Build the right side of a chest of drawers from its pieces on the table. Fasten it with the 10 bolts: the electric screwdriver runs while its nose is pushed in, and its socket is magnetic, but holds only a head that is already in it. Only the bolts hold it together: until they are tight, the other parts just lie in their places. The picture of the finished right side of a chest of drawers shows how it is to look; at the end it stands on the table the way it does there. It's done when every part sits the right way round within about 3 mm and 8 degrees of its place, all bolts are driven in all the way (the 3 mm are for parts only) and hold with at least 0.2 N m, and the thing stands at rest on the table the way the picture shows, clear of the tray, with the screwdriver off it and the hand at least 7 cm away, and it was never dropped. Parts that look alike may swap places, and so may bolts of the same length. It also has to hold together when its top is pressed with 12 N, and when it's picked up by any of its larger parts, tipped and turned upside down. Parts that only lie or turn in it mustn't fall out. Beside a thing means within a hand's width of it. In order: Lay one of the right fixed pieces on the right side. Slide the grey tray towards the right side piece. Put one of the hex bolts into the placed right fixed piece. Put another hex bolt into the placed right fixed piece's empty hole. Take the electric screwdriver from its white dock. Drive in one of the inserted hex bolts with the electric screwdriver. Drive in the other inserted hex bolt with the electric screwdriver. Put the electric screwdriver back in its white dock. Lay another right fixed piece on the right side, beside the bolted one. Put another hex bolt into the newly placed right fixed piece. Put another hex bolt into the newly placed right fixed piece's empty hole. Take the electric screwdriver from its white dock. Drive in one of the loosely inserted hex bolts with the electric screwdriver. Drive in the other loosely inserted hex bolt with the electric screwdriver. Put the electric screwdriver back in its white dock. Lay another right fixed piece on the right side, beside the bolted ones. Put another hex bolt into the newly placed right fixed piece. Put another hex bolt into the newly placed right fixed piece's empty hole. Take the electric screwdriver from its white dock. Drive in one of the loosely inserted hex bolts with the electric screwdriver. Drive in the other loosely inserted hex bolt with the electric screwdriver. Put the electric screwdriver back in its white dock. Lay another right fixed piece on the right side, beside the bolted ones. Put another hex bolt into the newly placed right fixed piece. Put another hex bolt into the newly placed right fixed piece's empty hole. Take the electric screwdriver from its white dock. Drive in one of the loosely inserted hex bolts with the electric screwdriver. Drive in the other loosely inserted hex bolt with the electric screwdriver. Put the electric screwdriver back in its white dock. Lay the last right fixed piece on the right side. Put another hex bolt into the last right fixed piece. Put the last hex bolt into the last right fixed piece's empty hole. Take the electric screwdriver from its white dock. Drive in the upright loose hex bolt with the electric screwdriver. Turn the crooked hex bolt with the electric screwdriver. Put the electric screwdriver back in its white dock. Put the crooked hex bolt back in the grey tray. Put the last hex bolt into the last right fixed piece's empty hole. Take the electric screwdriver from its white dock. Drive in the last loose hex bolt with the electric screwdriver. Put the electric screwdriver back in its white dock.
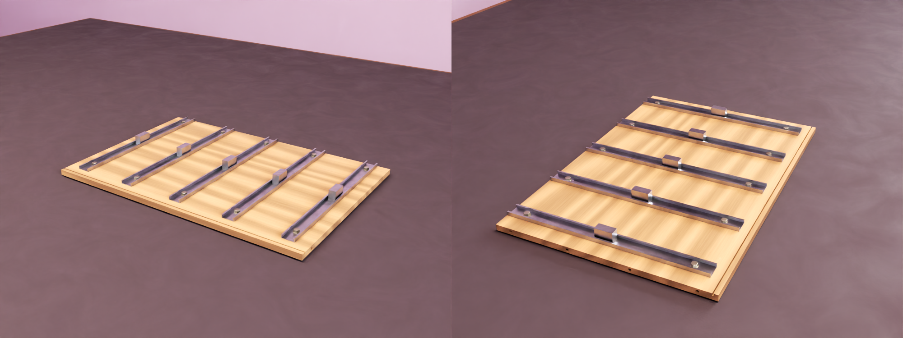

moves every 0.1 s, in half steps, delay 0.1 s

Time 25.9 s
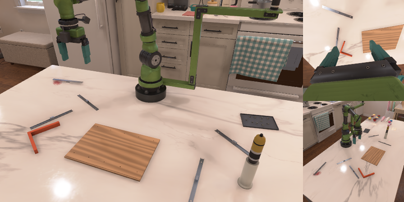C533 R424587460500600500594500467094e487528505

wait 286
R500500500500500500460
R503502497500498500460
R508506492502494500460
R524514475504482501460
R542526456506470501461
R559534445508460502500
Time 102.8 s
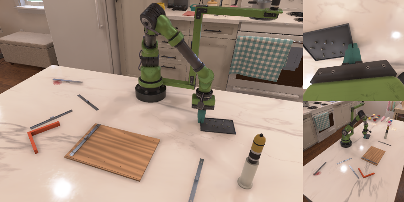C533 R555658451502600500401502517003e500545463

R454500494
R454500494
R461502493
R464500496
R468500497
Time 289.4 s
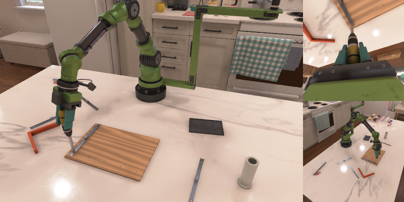C533 R423623401479594473580501440034e477540476

hold
hold
hold
hold
hold
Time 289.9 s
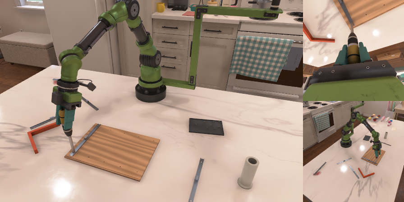C533 R423623401479594473580501440034e477540476

hold
hold
hold
hold
R502506502
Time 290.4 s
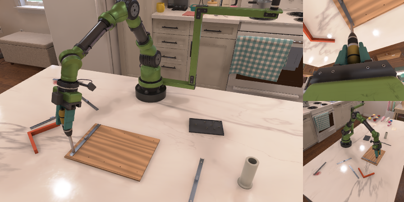C533 R423623401479594473580501440034e477540476

R502502502
R504500509496500501500
R509500516489500504500
R511500525482500506500
R512502529478500505500
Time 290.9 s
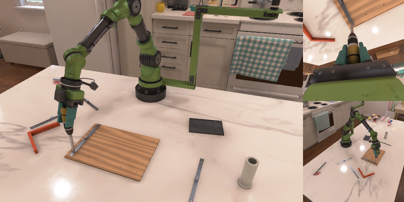C533 R424622403476591466580499440034e478538479

R512504531478500505500
R514504532478500507500
R514506532478500507500
R512508529480500506500
R509508524485500503500
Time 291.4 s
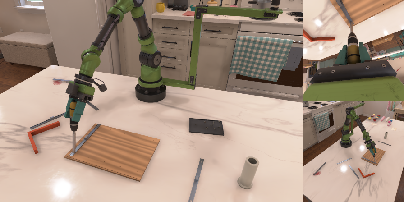C533 R427623411468578446581492441034e481532492

R508506520489500502500
R505500515493500503500
R502496509498500502500
R500488502
R498480498502500500500
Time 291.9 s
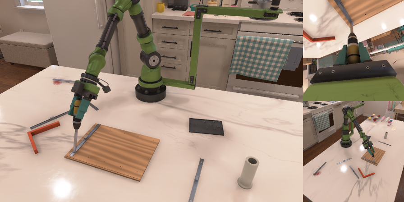C533 R428623415466572440581489442034e478531500

R501476504505502497500
R505472515507504495500
R509476526512506492500
R511486535516506491500
R511492541518508492500
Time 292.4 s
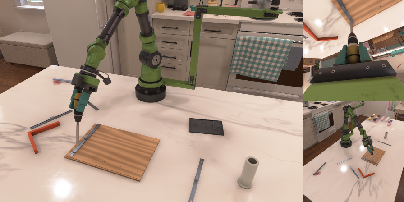C533 R430617419468578447578490439034e486529501

R512494546521508490500
R512496548521508490500
R512496546521510490500
R513498544520510492500
R510498539518508492500
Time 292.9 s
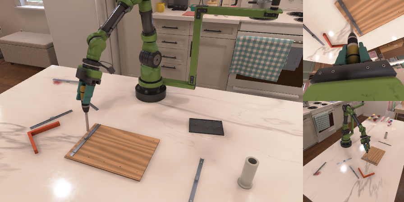C533 R433616432472589465573496431034e491528505

R509506535516506493500
R508514528513506495500
R507512516
R503504505
hold
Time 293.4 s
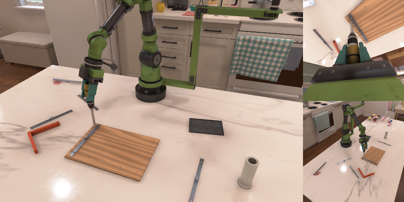C533 R435618439474594477569501428034e492528506

hold
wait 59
R502500500502498500500
R505504503502494498500
R509508504500490498500
R509508506500492498500
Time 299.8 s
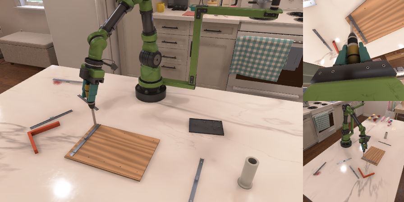C533 R436619439476594477571501430034e492528506

R507504504500494500500
hold
R502500500
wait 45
R502496500
hold
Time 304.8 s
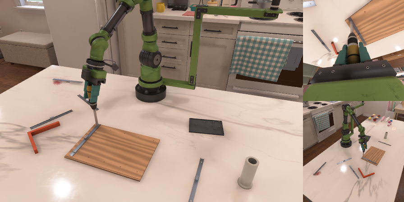C533 R437620440477594476574501432034e493528506

R502496500
hold
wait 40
R500500500
R500504500
R502506500
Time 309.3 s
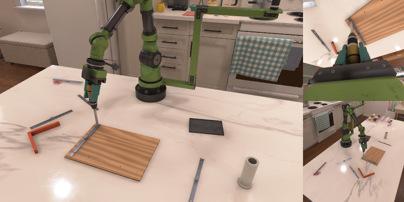C533 R437620440477594476574501433034e493527507

R500504500
R498502500
hold
hold
hold
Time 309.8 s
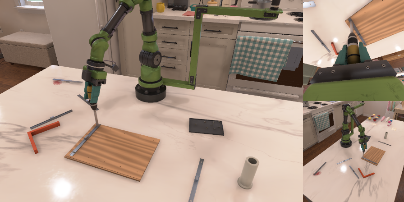C533 R437621440477594476574501432034e492528506

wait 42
R500500500
R500502500
R500506500
R500510500
R500512500
R500512500
hold
R500510500
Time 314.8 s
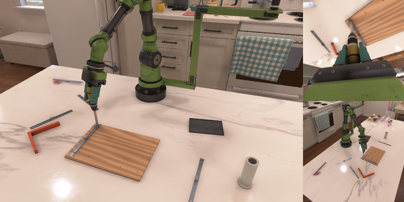C533 R437622440477594476574501433034e492528506

hold
hold
hold
hold
R500510500
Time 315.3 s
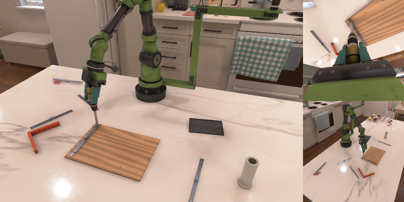C533 R437622440477594476574501433034e492528505

hold
hold
hold
hold
hold
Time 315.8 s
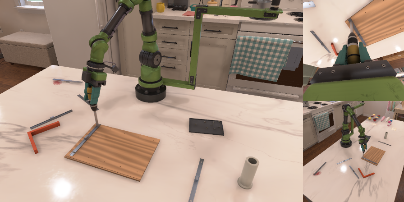C533 R437622440477594476574501433034e492528505

R500510500
hold
hold
hold
hold
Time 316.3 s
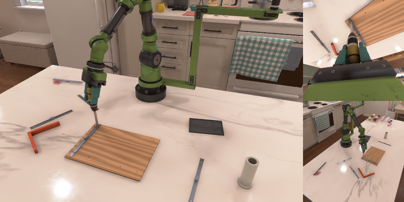C533 R437623440477594476574501433034e492528505

R502510502
hold
R500508502
hold
R500508500
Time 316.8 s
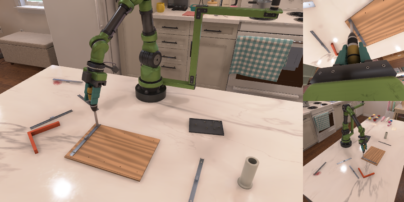C533 R437623440477594476574501433034e492528505

hold
hold
hold
hold
hold
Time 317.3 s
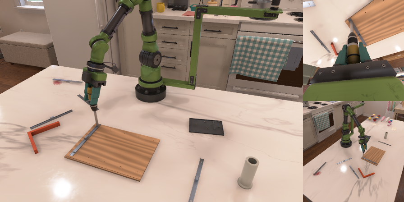C533 R437623440477594476574501433034e492528505

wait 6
R502502502
R500498498502500498500
R496500489509500496500
R494504480516502493500
R491504474523502491500
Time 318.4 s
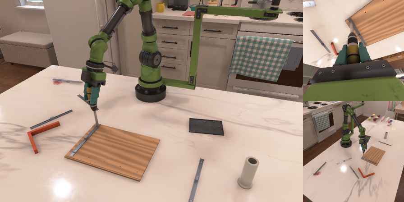C533 R437622439478595479574502433034e491528504

R490506471524500491500
R490508471523500491500
R488510471523500491500
R488512471520500492500
R490512473516500493500
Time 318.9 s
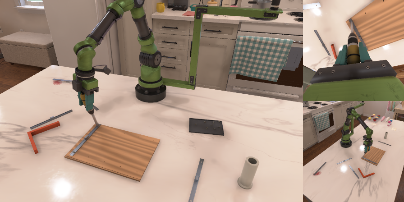C533 R434624431487599502574511434034e481533488

R490510479513500495500
R493506484509500496500
R496500491505500497500
R499494496
R500484500498498502500
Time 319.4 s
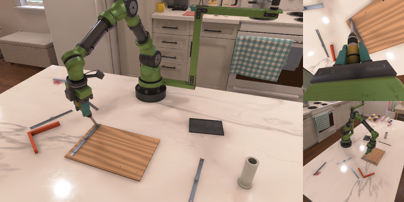C533 R432626427492598515575516435034e475539478

R502478500498498502500
R502480498
R508482493498498500500
R521474480498492500500
R539468462496484501500
